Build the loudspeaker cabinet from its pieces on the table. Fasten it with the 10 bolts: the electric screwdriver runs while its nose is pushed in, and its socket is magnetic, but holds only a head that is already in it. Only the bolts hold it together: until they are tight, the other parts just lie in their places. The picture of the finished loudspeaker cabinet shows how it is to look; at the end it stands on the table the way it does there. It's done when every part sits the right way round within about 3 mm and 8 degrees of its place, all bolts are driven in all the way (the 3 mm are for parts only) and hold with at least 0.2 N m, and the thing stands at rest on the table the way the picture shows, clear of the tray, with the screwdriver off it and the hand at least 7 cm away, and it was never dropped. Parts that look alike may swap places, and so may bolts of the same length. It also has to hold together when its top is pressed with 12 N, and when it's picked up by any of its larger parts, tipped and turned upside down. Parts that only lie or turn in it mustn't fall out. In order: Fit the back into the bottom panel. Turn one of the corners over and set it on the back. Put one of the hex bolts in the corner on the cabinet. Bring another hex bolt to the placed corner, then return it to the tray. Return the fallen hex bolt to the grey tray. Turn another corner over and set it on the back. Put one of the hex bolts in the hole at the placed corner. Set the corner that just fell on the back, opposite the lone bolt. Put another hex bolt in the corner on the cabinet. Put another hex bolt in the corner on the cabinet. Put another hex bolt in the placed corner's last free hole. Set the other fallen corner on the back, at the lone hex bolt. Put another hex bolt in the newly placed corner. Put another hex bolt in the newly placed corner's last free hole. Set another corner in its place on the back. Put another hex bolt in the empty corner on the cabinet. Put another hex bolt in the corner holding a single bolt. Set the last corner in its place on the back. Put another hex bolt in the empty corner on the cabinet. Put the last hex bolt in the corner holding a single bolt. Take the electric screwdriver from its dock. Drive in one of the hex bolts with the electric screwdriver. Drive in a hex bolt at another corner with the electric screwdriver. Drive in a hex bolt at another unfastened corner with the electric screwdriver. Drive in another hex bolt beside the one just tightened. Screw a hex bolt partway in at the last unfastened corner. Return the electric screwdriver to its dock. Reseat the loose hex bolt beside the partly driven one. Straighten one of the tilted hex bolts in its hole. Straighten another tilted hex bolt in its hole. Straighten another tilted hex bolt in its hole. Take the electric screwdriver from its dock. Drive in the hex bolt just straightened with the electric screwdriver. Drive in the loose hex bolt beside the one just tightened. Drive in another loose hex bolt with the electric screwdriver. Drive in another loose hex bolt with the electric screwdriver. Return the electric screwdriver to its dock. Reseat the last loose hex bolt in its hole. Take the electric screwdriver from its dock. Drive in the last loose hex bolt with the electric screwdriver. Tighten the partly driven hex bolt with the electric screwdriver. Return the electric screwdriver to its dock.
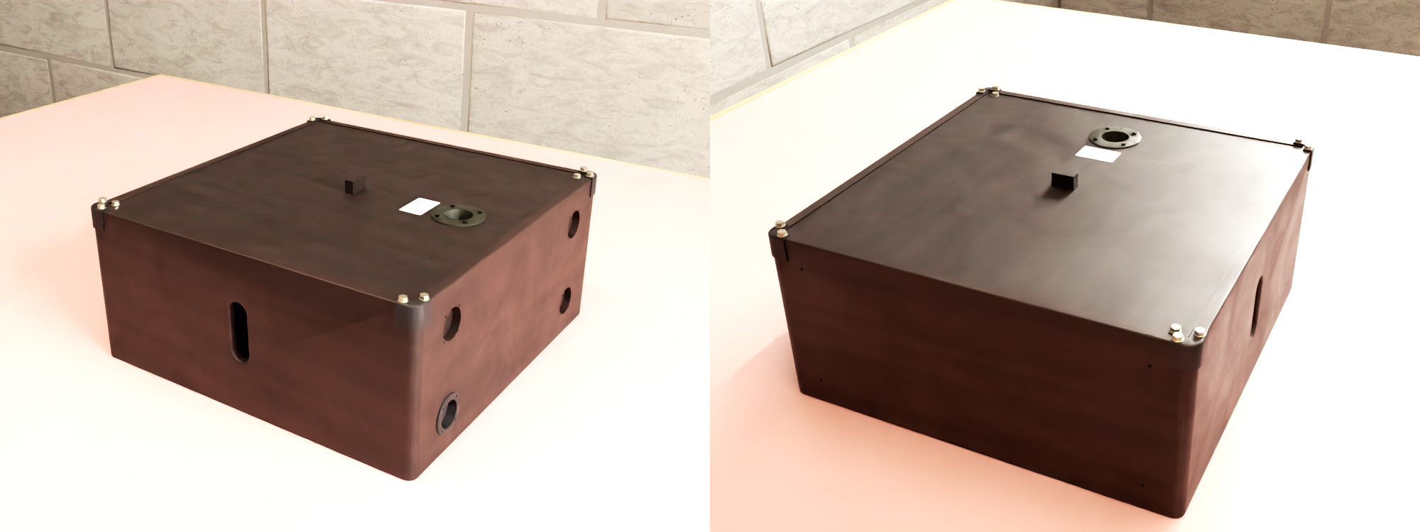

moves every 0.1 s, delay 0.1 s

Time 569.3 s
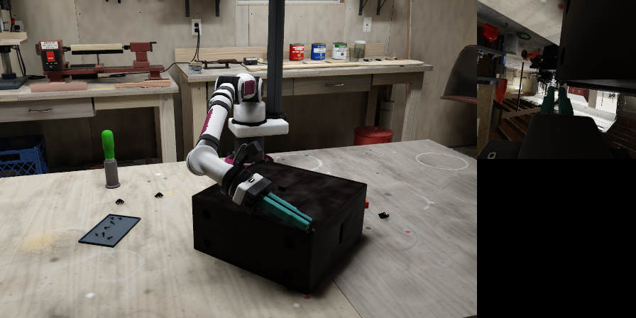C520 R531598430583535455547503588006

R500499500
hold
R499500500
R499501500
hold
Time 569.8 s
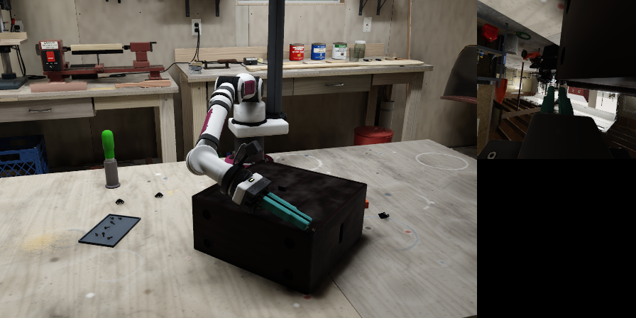C520 R531598430583535455547503588006

R500501500
hold
hold
R500501500
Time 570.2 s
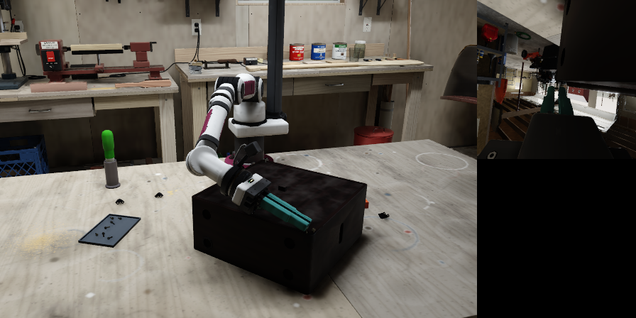C520 R531599430583535455547503588006

R500502500
R500502501
R500502501
R501502501
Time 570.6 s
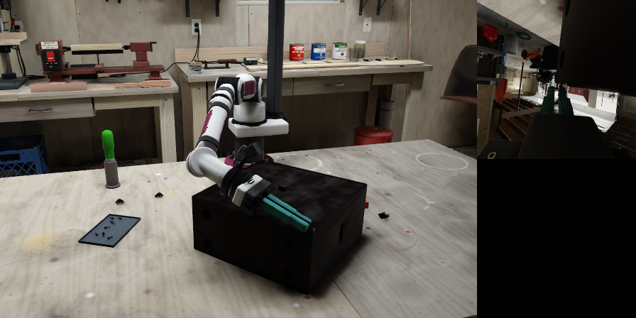C520 R531599430583534455547503588006

R501503500
hold
R500502500
hold
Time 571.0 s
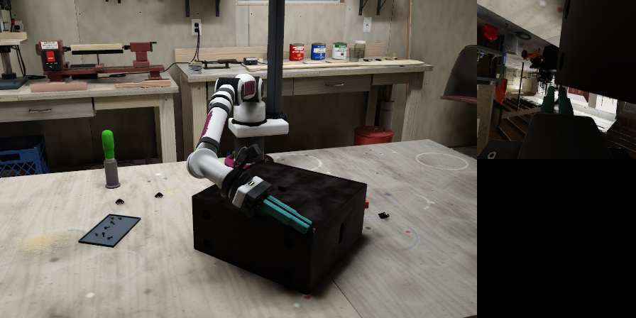C520 R531600430583534455547503588006

hold
R500502500
hold
R500500500
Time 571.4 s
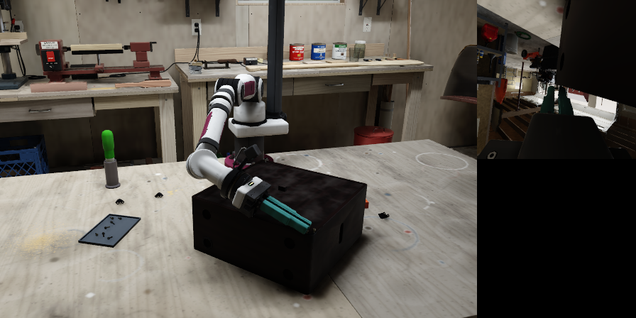C520 R531600430583534455547503588006

hold
hold
hold
hold
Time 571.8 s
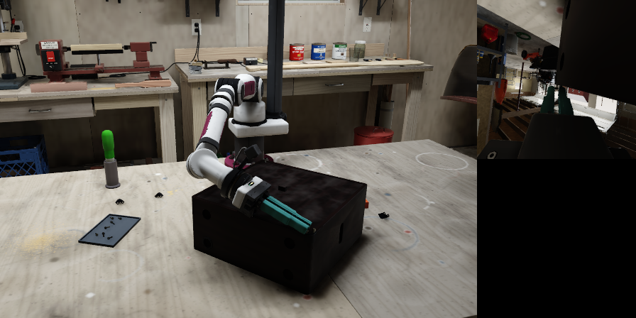C520 R531600430583535455547503588006

hold
hold
R500500501500500500514
hold
R500500501500500501505
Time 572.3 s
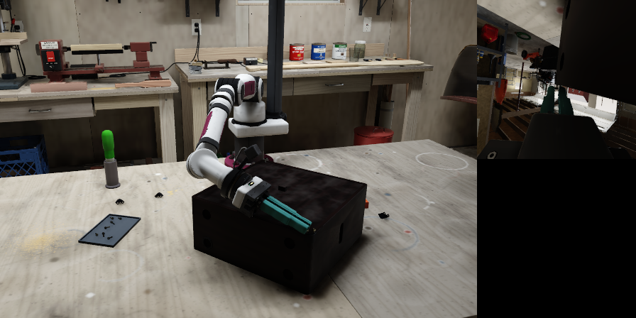C520 R531600430582534455547503588006

R500500500
hold
hold
hold
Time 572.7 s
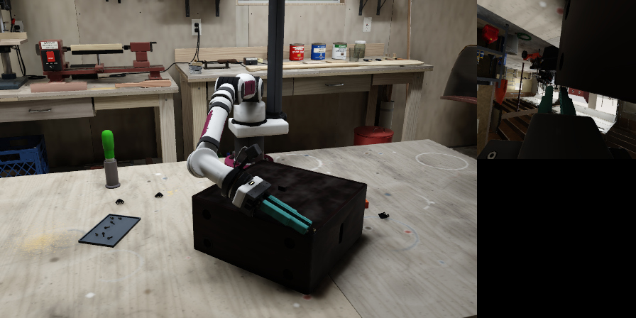C520 R531600430582535455547503588011

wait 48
R500499500
R499497501
R498493501
R498488501
R494484502499500501500
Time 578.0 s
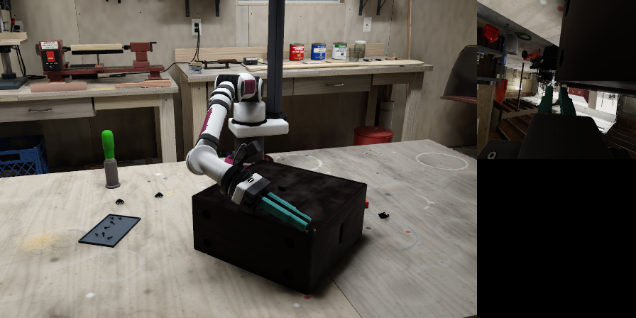C520 R530598430582535455547503588011

R486482504497500505500
R476483506493499511503
R464487509489497518500
R453494512487495523506
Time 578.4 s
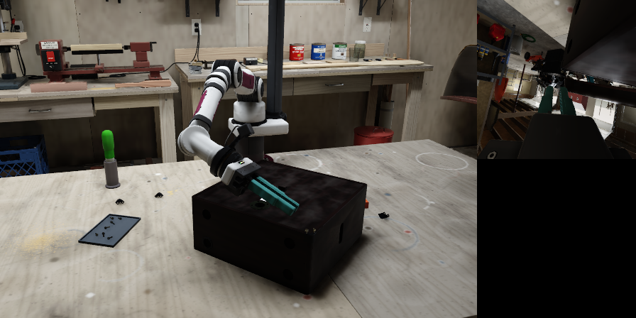C520 R522591432578541453545516588011

R447501515487494527500
R445507517488492529500
R444510518489491529500
R443512519491489529505
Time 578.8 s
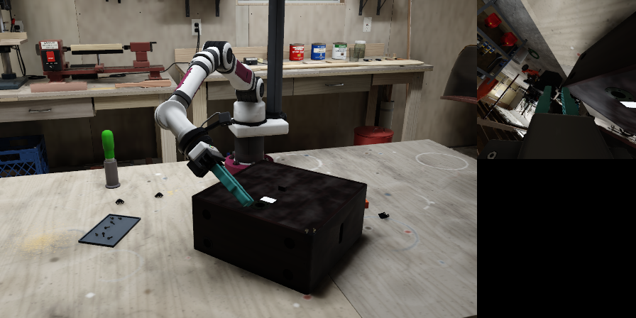C520 R499592439563559450524547585017

R442513521493488529500
R443513523495486528500
R447513523497485527500
R450514524499484526500
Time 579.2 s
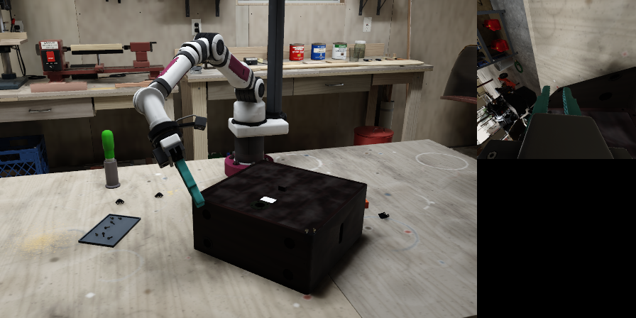C520 R475597448545576452486559580022

R450515525501483525500
R449515527503482524500
R450516530505482522500
R451517531506481521500
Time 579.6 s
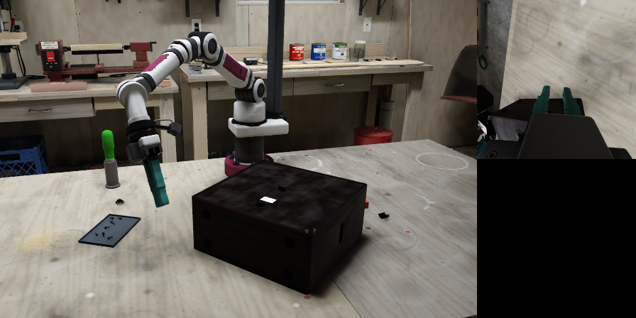C520 R453603459527589462448546571022

R451520530508480519500
R451523530509479517500
R453523529510479515500
R456524528511480513500
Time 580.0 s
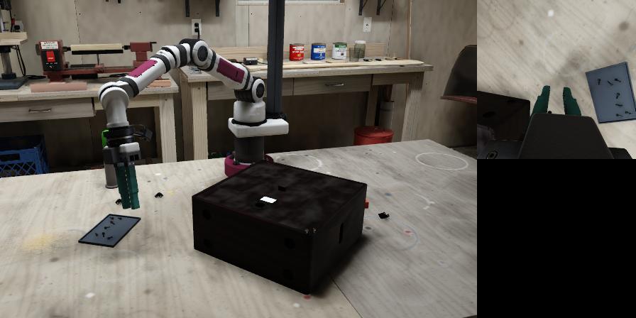C520 R433611472512597477419523554022

R459528528512481510500
R464532526511482508500
R471535522509485506500
R479533517507490504500
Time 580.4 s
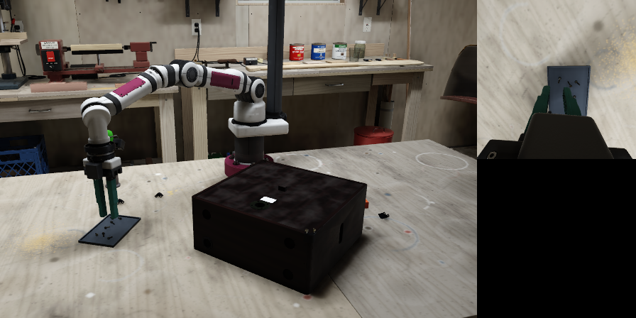C520 R416623484503600495405505531022

R487526512504494503500
R493516506502497502500
R497507502
hold
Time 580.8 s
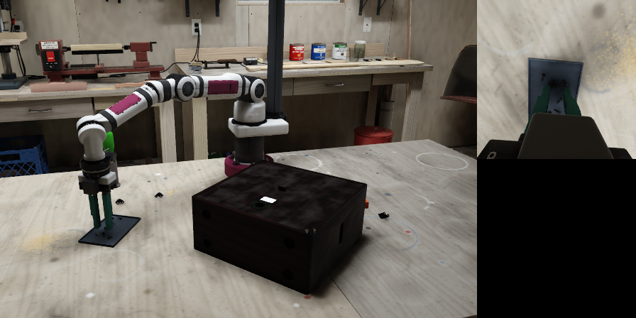C520 R411633488500600500403500524022

hold
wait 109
R500500500500501500500
R501499502500505500500
R502498504501511501504
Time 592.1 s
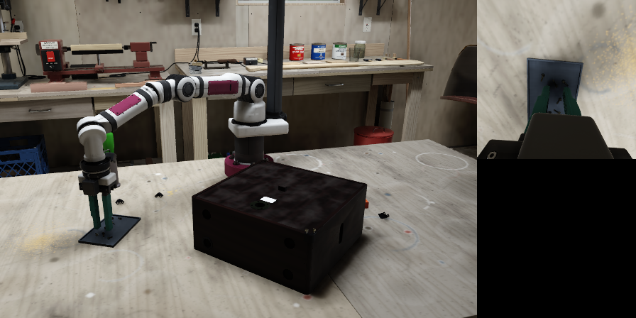C520 R411633488500600500403500524022

R502497507501520501500
R502497509501527501500
R503496510501532502500
R504496510502535503500
